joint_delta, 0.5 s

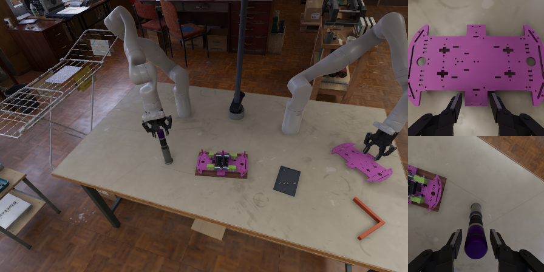R joints -33 35 -67 100 34 68 -13, 463 -261 974, 0 0 -100, 50 -87 0, 50. L joints -116 55 -46 104 26 45 110, 168 721 789, 29 -20 -94, -73 -67 -9, 50. Camera 1136 250 1712, -66 -28 -69, -32 94 -8

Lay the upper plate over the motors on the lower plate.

R486470479453465558532505 L500500500500500500500457
